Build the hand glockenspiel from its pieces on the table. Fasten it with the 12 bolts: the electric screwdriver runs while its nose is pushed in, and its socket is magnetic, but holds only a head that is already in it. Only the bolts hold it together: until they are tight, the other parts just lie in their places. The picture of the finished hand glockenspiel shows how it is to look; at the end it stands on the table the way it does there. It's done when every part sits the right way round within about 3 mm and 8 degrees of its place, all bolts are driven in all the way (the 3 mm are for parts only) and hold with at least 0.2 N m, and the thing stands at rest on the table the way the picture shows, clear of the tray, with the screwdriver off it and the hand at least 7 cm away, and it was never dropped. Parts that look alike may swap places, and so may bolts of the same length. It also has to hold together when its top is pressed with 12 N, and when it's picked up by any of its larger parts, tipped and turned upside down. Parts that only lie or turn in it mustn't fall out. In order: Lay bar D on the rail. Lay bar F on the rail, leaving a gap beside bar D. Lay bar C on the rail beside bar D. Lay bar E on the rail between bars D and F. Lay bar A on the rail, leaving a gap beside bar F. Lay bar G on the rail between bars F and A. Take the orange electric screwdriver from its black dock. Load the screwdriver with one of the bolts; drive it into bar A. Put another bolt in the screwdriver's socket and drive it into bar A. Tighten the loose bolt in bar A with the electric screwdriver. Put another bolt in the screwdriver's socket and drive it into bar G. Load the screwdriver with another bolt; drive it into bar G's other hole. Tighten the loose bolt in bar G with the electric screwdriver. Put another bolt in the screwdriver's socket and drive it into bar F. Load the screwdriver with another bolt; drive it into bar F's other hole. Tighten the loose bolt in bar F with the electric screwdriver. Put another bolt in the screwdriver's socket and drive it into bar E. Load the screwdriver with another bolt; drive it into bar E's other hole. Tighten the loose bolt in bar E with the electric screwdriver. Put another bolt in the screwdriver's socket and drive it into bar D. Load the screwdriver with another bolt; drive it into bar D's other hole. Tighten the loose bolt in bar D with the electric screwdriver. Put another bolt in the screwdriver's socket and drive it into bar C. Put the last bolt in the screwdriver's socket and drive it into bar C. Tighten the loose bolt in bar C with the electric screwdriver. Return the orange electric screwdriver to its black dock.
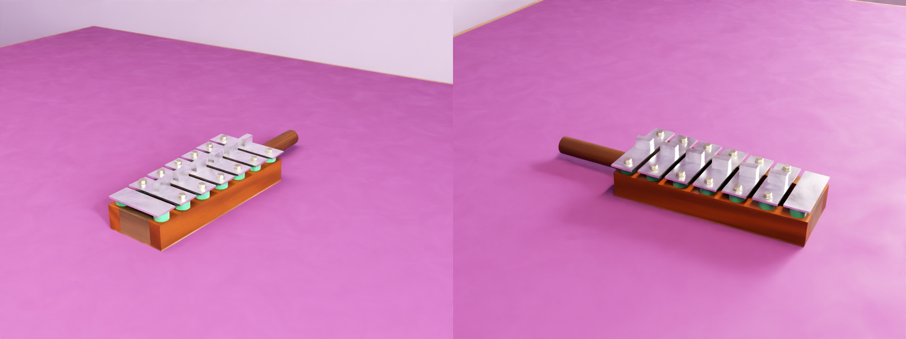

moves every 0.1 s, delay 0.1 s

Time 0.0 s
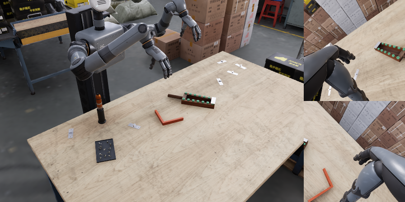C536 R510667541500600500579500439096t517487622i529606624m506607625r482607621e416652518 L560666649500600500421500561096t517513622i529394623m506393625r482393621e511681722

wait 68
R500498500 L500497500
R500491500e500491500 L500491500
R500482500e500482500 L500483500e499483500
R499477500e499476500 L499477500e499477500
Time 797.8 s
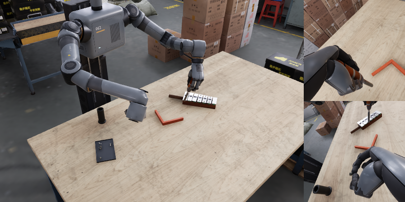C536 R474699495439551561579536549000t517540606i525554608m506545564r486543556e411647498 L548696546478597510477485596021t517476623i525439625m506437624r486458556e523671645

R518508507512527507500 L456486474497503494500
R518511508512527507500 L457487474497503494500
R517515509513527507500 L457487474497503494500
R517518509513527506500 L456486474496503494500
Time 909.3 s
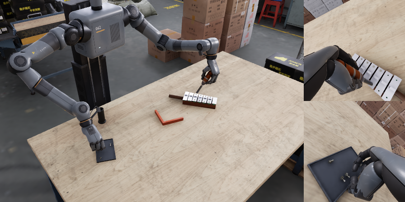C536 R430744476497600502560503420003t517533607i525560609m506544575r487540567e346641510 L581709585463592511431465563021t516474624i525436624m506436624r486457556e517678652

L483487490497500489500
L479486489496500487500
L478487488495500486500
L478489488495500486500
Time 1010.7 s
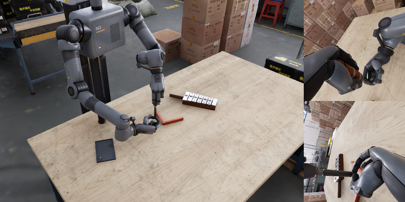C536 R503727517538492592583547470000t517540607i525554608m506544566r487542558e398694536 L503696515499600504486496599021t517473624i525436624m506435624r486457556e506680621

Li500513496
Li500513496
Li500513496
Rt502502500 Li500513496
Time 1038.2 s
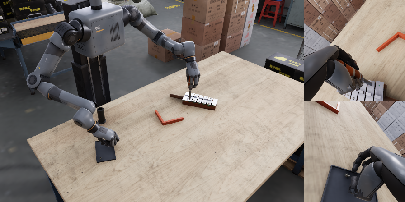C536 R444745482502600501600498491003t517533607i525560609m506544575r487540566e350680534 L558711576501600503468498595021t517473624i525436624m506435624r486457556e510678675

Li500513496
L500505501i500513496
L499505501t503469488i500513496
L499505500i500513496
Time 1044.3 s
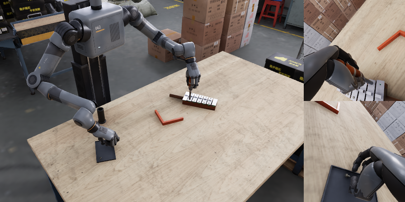C536 R444745483503600501600498491003t517533607i525560609m506544575r487540566e350680534 L558713576501600503467498594021t520473624i525436624m506436624r486457556e510678675

Li500513496
Lt501468488i500512496
L501510501t504468488i500511496m500517492
Lt505468488i500510496
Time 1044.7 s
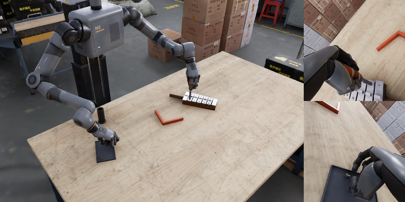C536 R444745483503600501600498491003t517533607i525560609m506544575r487540566e350680534 L558713576501600502468498595021t514474623i525438623m506435624r486457556e510678675

L500510501i500510497
Lt506468488i500510497
L499509501i500510497
Li500511497
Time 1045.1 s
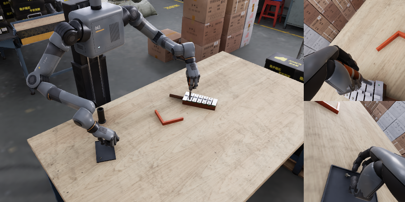C536 R444745482503600501600498491003t517533607i525560609m506544575r487540566e350680534 L558713576501600503468498595021t515473623i525437623m506435623r486457556e510678675

Li500511496
Li500511496
Li500511496
Lt506468488i500511497e503496504
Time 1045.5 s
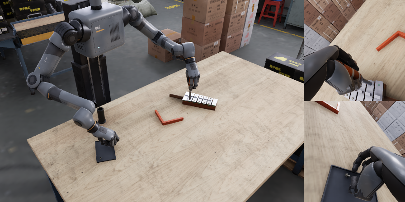C536 R444745482503600501600498491003t517533607i525560609m506544575r487540566e350680534 L558713576501600503468498595021t515473623i525437623m506435623r486457556e510678676

Li500511497m499517493
Li500511496
Li500511496
Li500511496
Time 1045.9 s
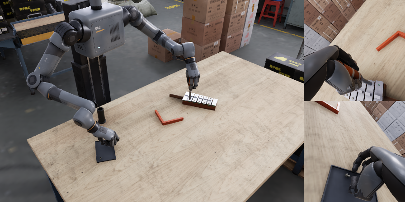C536 R444745483502600501600498491003t517533607i525560609m506544575r487540566e350680534 L558713576501600502468498595021t516474623i525437623m506435623r486457556e511677676

Li500511496
Li500511496
Li500511496
Li500511496
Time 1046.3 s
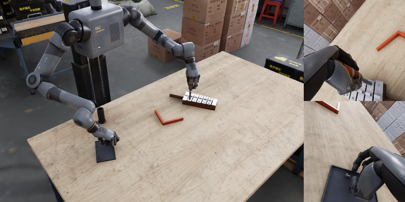C536 R444745482502600501600498491003t517533607i525560609m506544575r487540566e350680534 L558713576501600502468498595021t516473623i525437623m506435623r486457556e511677677

Lt506468488i500511497
Li500511497
Li500511497
Li500512496
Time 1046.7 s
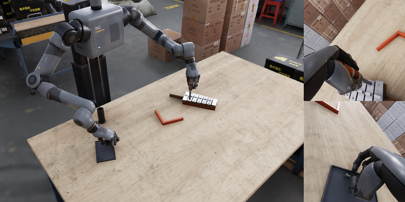C536 R444745482502600501600498491003t517533607i525560609m506544575r487540566e350680534 L558713576501600502468498595021t517473623i525437624m506435623r486457556e511677676

Li500512496
Li500512496
Li500512496
Li500512496
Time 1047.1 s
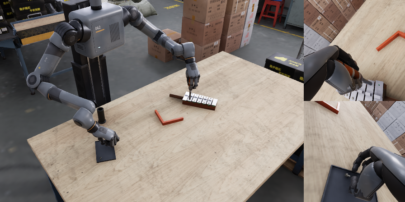C536 R444745482502600501600498491003t517533607i525560609m506544575r487540566e350680534 L558713576501600502468498595021t517473623i525437624m506435623r486457556e511677676

Li500512496
L500506501i500512496m499517494
L500502501i500512496
L500500501i500512496
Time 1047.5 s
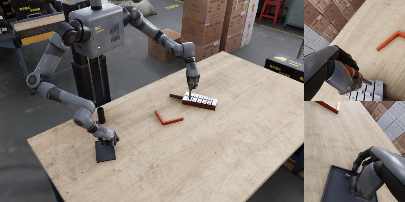C536 R444745482502600501600498491003t517533607i525560609m506544575r487540566e350680534 L558712576501600503468498595021t517473623i525437624m506435624r486457556e511677677

L501499500501500502500i500512496
L506501498503500506500i500512496
L512502495504500511500i500512496
L515503494505500514500t504468488i500512496
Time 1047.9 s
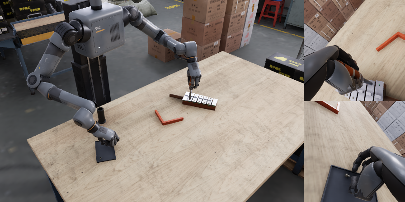C536 R444745482502600501600498491003t517533607i525560609m506544575r487540566e350680534 L560712575492600506468492595021t518474624i525437624m506435624r486457556e515675672

L517504493506500515500i500512496
L518504493506500515500t503467488i500512496
L518505494506499515500i500512496m499515493
L517506494506499514500t501467487i500512496
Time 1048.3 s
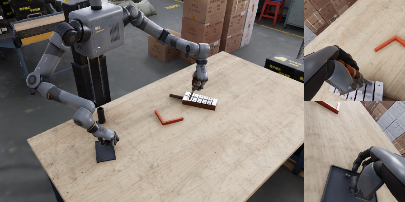C536 R444745482502600501600498491003t517533607i525560609m506544575r487540566e350680534 L566713572470594515472477593021t519474624i525437624m506436624r486457556e522671659

L516506495505500512500i500512496
L512505496504500509500i500512496
L506502497503500506500t502468488i500512496
L502498499501500503500i500512496
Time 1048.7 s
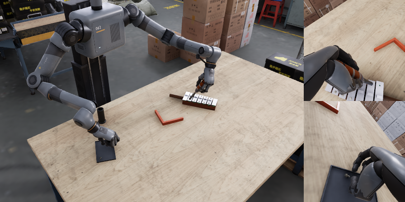C536 R445745482502600501600498491003t517533607i525560609m506544575r487540566e350680534 L571714571456587521476466591021t518473623i525437624m506435624r486457556e526666648

L500495500500500500500i500512496
L498490501499500496500i500512496m499517493
L495488503497500494500i500512496
L495490506497500495500i500512496
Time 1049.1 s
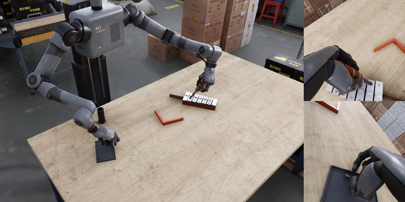C536 R445745482502600501600498491003t517533607i525560609m506544575r487540566e350680534 L570711571459589519475469592021t517473623i525437624m506435624r486457556e526667651

L496491508498500495500i500512496
L496490512497500493500i500512496
L495489516496500491500i500512496
L493486520495500488500i500512496
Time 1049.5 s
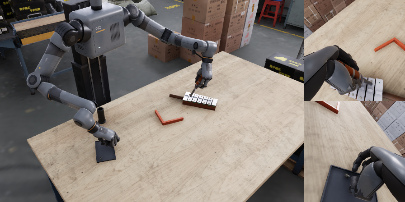C536 R445745482502600501600498491003t517533607i525560609m506544575r487540566e350680534 L568708576469594515472476593021t517473623i525437624m506435624r486457556e523669662

L491485524495500487500i500512496
L490487525495500487500i500512496
L491490523495500487500i500512496
L493492520495500488500i500512496
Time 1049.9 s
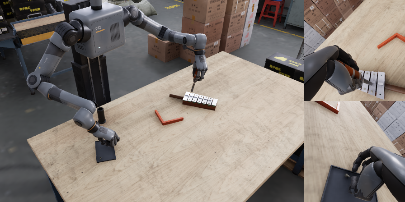C536 R445745482502600501600498491003t517533607i525560609m506544575r487540566e350680534 L565702586490599507468490594021t517473623i525437624m506435624r486457556e516670679

L494495516496500491500i500512496
L496500511498500494500i500512496
L498504506499500497500i500512496
L499503503i500512496
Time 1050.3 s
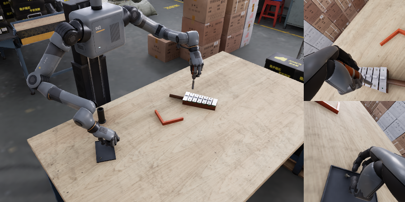C536 R445745482502600501600498491003t517533607i525560609m506544575r487540566e350680534 L564702591500600503467498595021t517473623i525437624m506435624r486457556e510670687

Li500512496
Li500512496
Li500512496
Li500512496
Li500512496
Li500512496
Li500512496
Li500512496
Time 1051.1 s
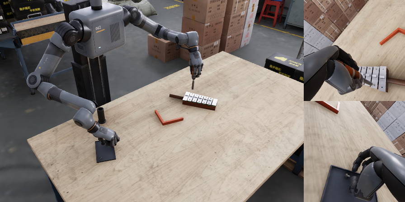C536 R445745482502600501600498491003t517533607i525560609m506544575r487540566e350680534 L563702591500600503468498595021t517473623i525437624m506435624r486457556e510670687

Li500512496
Li500512496
Li500512496
Li500512496
Li500512496
Li500512496
Li500512496
Li500512496
Li500512496
Li500512496
Li500512496
Li500512496
Li500512496
Li500512496
Li500512496
Li500512496
Li500512496
Li500512496
Li500512496
Li500512496
Li500512496
Li500512496
Li500512496
Li500512496
Li500512496
L500503500i500512496
L500507499i500512496
L500510499i500512496
L500511500i500512496
L499511500i500512496
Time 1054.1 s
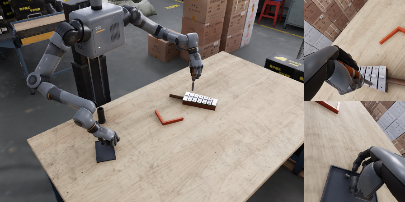C536 R445745482502600501600498491003t517533607i525560609m506544575r487540566e350680534 L564706591500600503468498595021t517473623i525437624m506435624r486457556e509671687

L499509500i500512496
L500506500i500512496
L500503500i500512496
L500501500i500512496
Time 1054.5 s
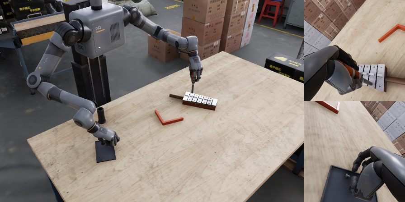C536 R445745482502600501600498491003t517533607i525560609m506544575r487540566e350680534 L564710591500600503468497595021t517473623i525437624m506435624r486457556e508672687

L499501500i500512496
L500500499i500512496
L501500499i500511496
Li500511496
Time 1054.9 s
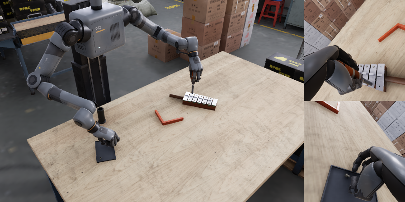C536 R445745482502600501600498491003t517533607i525560609m506544575r487540566e350680534 L564710591500600503468498595021t517473623i525437624m506435624r486457556e509673687

L501500501i500511496
L500499502i500511497
L499499503i500511497
L498499502i500512496
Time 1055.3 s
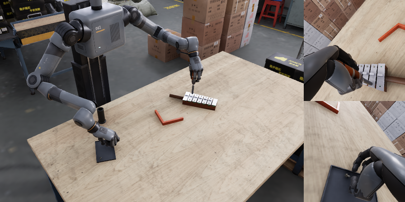C536 R445745482502600501600498491003t517533607i525560609m506544575r487540566e350680534 L564711591500600503468498595021t517473623i525437624m506435624r486457556e508672687

L497499500i500512496
Li500512496
L498500498i500512496
L500500497i500512496
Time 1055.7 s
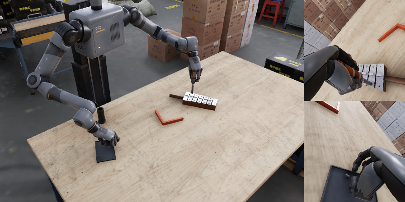C536 R445745482502600501600498491003t517533607i525560609m506544575r487540566e350680534 L563710591500600502468498595021t517473623i525437624m506435624r486457556e508673687

L501500498i500512496
L502500499i500512496
L502500500i500512496
L501500501i500512496
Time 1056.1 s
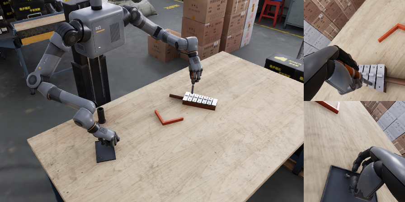C536 R445745482502600501600498491003t517533607i525560609m506544575r487540566e350680534 L564710590500600503468498595021t517473623i525437624m506435624r486457556e509673686

L500501502i500512496
L499502502i500512496
L499503501i500512496
Li500512496
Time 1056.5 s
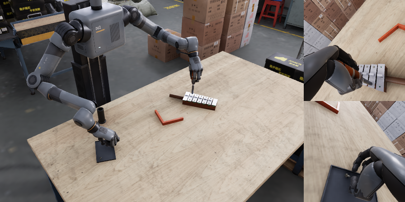C536 R445745482502600501600498491003t517533607i525560609m506544575r487540566e350680534 L564710591500600502468498595021t517473623i525437624m506435624r486457556e508673687

L500504501501500500500i500512496
L500505501i500512496
Li500512496
Li500512496
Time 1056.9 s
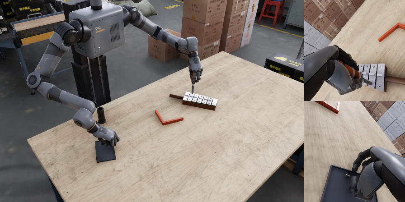C536 R444745482502600501600498491003t517533607i525560609m506544575r487540566e350680534 L564711591501600503468498595021t517473623i525437624m506435624r486457556e508673687

L500504501i500512496
Li500511496
Li500512496
Li500511496
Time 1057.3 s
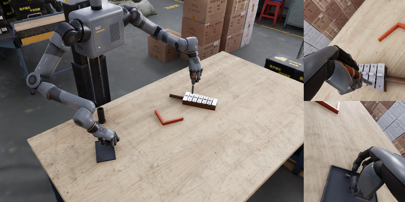C536 R445745482502600501600498491003t517533607i525560609m506544575r487540566e350680534 L564711591501600503467498595021t517473623i525437624m506435624r486457556e508673687

Li500511496
Li500511496
Li500511497
L500505500i500511497
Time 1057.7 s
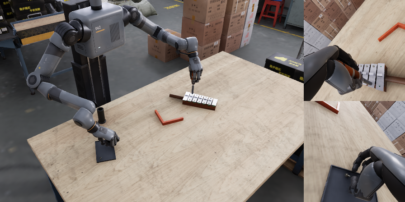C536 R445745482502600501600498491003t517533607i525560609m506544575r487540566e350680534 L564711591501600503467498595021t517473623i525437624m506435624r486457556e508673687

L500507500i500511497
L500508499i500512496
L500507499i500512496
L500507499i500511496
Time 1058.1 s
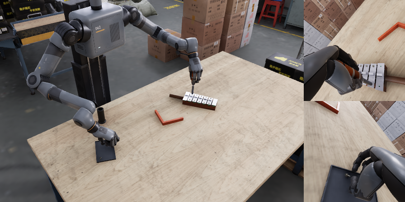C536 R445745482502600501600498491003t517533607i525560609m506544575r487540566e350680534 L564712591501600503468497595021t517473623i525437624m506435624r486457556e508673686

L501508500i500511496
Li500511496
L500508500i500511497
Li500511497
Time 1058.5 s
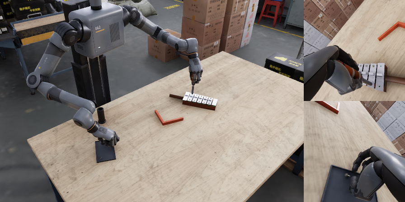C536 R444745482502600501600498491003t517533607i525560609m506544575r487540566e350680534 L564713590501600503467497595021t517473623i525437624m506435624r486457556e508673686

L500508500i500511497
Li500511496
L500509500i500511496
Lt496468488i500513496m499515494
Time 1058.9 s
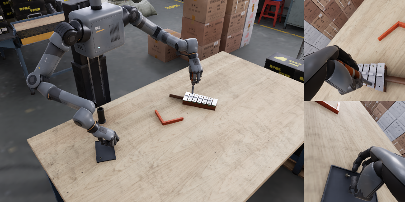C536 R444745483502600501600498491003t517533607i525560609m506544575r487540566e350680534 L564713591501600503467497594020t524473623i525436624m506437624r486457556e508673686

Lt492469488i500514496m499513495
Lt491469488i500514496
Li500512496m499515493
L501509501i500510497
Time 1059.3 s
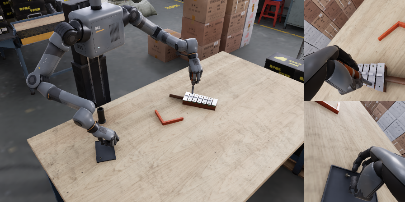C536 R444745482503600501600498491003t517533607i525560609m506544575r487540566e350680534 L564713590501600503467497594021t516474623i525438624m506435624r486457556e508673686

Lt503467488i500509497
L501509501i500509497
Li500509497
Li500509497
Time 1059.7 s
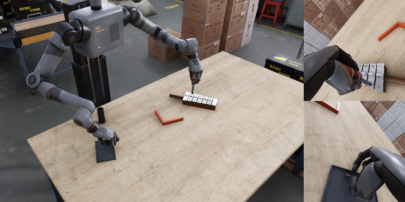C536 R444745482503600501600498491003t517533607i525560609m506544575r487540566e350680534 L563713590501600503467497595021t515474623i525438624m506435624r486457556e508673686

L501510502i500509497
L500509503i500509497
Li500509497
Lt504468488i500510496m499517493
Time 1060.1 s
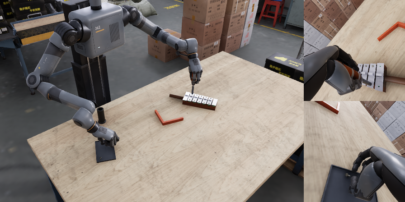C536 R444745482503600501600498491003t517533607i525560609m506544575r487540566e350680534 L563713591501600503467498595021t515474623i525438624m506434624r486457556e508673686

Li500510496
Li500510497
Li500509497e503492505
Li500510497
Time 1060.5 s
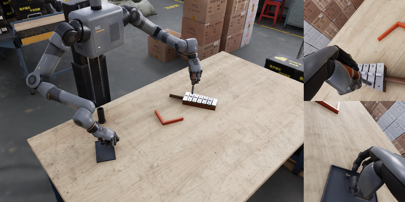C536 R444745482503600501600498491003t517533607i525560609m506544575r487540566e350680534 L563713591501600503468498595021t515474623i525438623m506435624r486457556e509672687

Li500510497
Lt505467488i500510497
Li500510497
Li500510497
